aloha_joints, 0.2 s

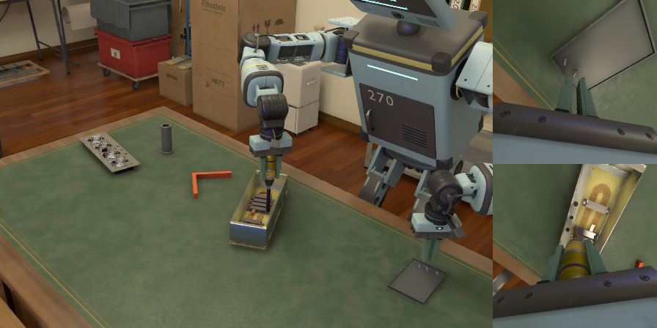R joints 120 25 -105 87 -84 76 -3, 549 -118 149, 1 3 -100, 89 -46 0, 32. L joints 62 61 -53 115 65 -89 -88, 417 331 42, 0 0 -100, 73 -69 1, 8. Torso joints 426. Base. Camera 1550 775 918, -62 -62 -48, -71 70 2
[1.088, 1.071, -0.932, 2.002, 1.133, -1.550, -1.533, 0.07, 2.091, 0.445, -1.834, 1.513, -1.468, 1.320, -0.052, 0.29, 0.426, 0.000, 0.000, 0.000]

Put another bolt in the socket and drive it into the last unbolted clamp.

[1.089, 1.070, -0.933, 2.000, 1.134, -1.551, -1.534, 0.08, 2.087, 0.442, -1.837, 1.511, -1.474, 1.317, -0.051, 0.00, 0.426, 0.000, 0.000, 0.000]
